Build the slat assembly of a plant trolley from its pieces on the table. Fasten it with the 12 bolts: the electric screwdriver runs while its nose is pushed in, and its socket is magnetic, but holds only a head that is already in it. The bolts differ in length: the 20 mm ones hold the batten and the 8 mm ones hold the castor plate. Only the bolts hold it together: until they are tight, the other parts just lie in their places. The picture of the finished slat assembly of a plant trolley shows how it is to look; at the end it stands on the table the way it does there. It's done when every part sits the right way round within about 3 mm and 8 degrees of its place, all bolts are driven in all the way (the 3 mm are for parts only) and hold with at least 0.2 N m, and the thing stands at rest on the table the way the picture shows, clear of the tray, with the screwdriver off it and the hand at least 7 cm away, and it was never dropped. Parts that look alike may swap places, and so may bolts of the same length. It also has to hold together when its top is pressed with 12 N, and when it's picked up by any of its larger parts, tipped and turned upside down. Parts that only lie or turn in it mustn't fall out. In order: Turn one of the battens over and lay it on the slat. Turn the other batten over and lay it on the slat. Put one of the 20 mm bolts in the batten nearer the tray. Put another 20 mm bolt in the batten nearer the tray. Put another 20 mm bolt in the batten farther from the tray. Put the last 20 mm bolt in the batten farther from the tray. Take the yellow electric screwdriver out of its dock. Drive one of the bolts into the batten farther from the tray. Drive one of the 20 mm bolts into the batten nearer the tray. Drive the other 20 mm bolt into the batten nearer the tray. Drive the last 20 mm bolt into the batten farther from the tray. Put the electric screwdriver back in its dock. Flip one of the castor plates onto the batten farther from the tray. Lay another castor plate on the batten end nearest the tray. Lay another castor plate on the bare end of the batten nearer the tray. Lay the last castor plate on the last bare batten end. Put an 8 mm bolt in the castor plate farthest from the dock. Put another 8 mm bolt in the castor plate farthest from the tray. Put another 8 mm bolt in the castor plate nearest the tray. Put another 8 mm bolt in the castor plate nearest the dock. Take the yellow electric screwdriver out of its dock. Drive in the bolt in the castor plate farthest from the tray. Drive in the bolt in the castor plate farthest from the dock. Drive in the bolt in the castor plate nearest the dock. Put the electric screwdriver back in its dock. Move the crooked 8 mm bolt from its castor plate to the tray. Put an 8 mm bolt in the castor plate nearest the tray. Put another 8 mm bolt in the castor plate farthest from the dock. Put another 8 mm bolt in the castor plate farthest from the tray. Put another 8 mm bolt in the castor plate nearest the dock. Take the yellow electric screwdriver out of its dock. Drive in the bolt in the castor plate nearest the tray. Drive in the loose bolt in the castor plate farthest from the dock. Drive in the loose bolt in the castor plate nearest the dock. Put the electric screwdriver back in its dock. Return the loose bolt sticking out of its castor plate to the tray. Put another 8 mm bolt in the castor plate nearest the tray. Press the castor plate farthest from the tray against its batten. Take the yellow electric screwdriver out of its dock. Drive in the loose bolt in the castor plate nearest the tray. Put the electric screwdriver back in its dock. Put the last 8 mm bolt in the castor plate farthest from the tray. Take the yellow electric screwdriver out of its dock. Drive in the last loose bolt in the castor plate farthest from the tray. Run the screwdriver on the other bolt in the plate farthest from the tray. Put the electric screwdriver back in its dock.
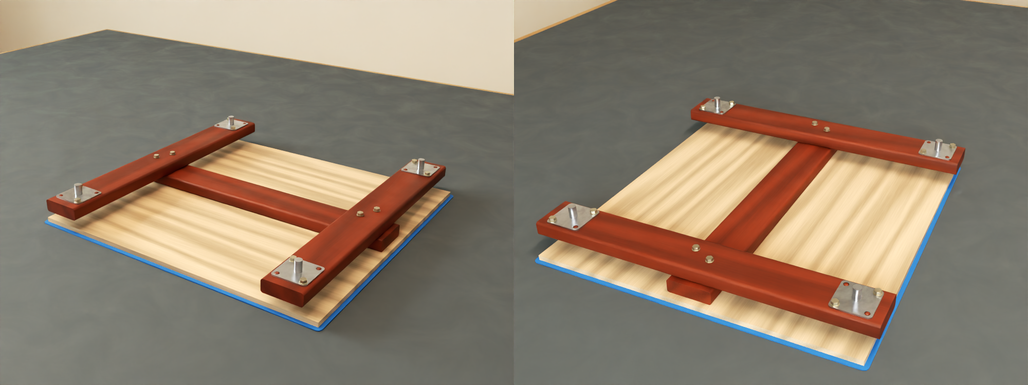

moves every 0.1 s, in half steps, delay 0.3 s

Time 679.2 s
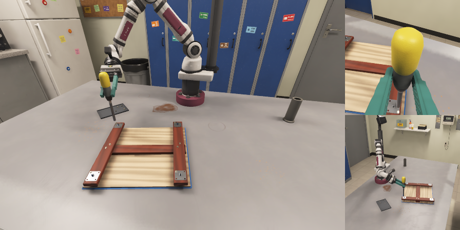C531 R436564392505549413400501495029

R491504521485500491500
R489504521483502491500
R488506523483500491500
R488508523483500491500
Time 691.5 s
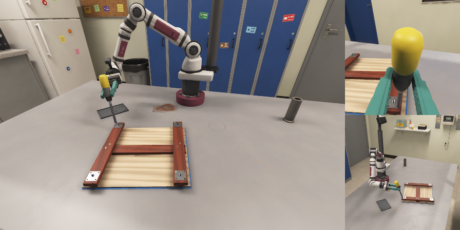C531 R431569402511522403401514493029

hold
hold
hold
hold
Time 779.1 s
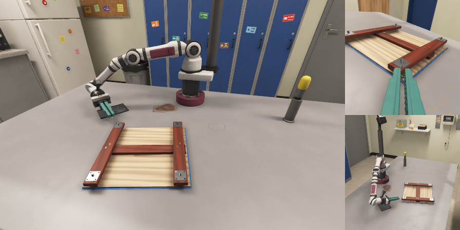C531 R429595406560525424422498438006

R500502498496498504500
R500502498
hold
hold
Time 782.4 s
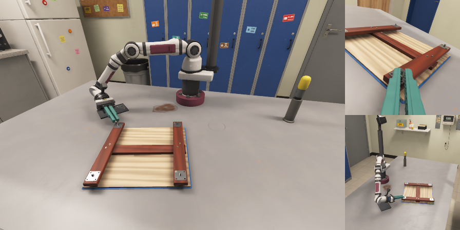C531 R436596396559525423422490438006

hold
R500504498
hold
hold
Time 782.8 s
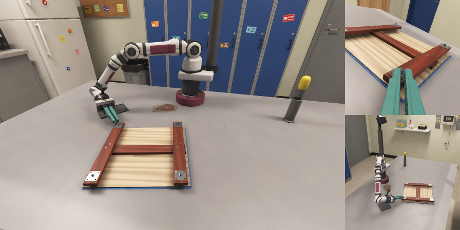C531 R436597396559525423422490438006

R500500500500502500500
hold
hold
hold
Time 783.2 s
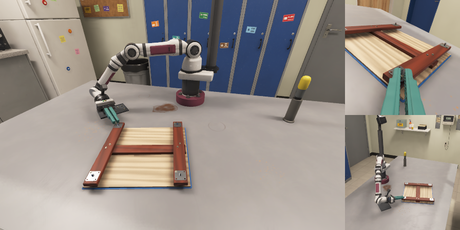C531 R436597396558525423422490438006

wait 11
R500502502
R500504502
R500504502
hold
R500502500
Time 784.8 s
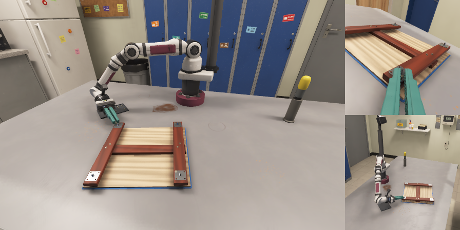C531 R436597396558525422422490438006

hold
R500502498
hold
hold
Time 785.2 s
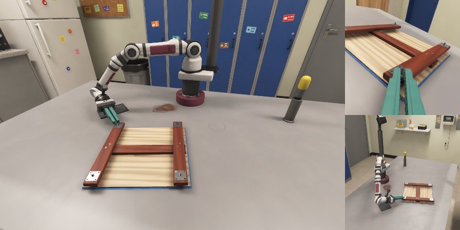C531 R436597396558525422422490438006

R502502500
hold
R502502498
hold
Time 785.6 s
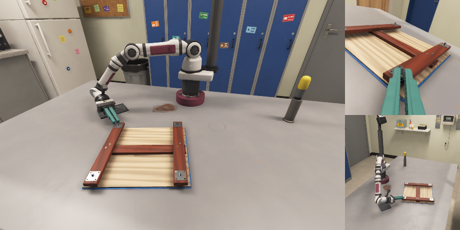C531 R436597396558525422422490438006

hold
R500502496
hold
hold
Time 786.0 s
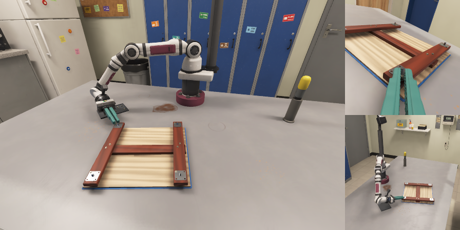C531 R436598396558525422422490438006

R502500496
R504502496
R504502496498500500500
R502502498496500496500
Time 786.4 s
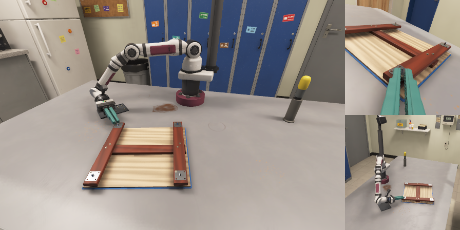C531 R436598396558525423422490438006

R502500498491500493500
R502500500489500491500
R500500500489500491500
R500500500489500493500
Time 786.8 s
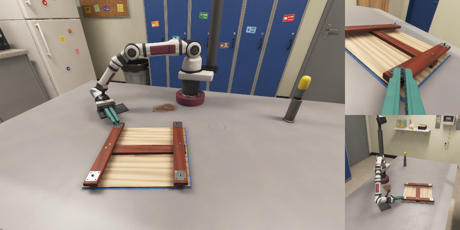C531 R436598396558522422422490439006

R500502500492500495500
R500502500
R500502500
hold
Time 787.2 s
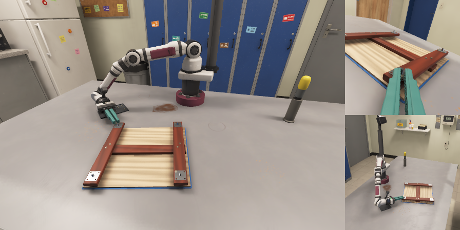C531 R436597396559512420421489439006

hold
hold
hold
hold
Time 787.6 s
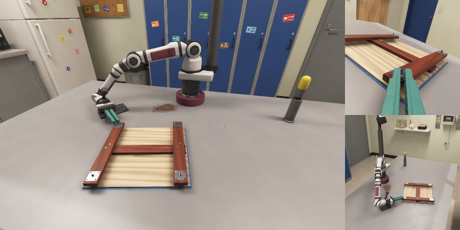C531 R436597396559511420421489440006

hold
hold
hold
hold
